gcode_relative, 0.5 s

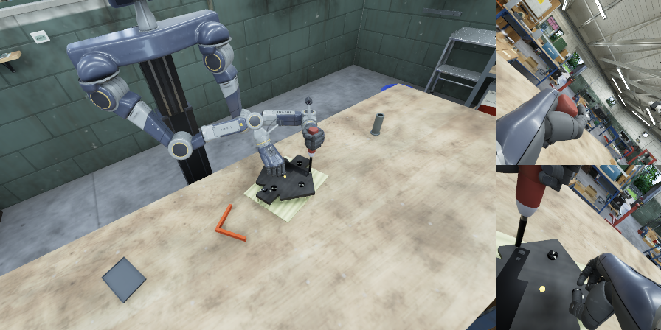R 423 233 113, 0 0 -100, 100 0 0, 1, tips 18 35 107, 18 59 108, 6 44 74, -10 40 66, -21 39 59. L 477 320 266, 27 -96 9, -95 -28 -13, 0, tips 36 -65 102, 20 -35 72, 5 -34 72, -9 -29 68, -20 -28 66. Base. Camera 1006 -148 829, -67 30 -68, 50 86 -12

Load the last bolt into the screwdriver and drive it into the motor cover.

T1 G91 G1 X0.0 Y0.0 Z0.0 A0.0 B0.0 C0.0 S1.0
T2 G91 G1 X1.3 Y-0.3 Z-3.7 A-0.2 B0.0 C0.0 S0.0
T2 M100 (thumb) 0.9 -0.2 -0.4
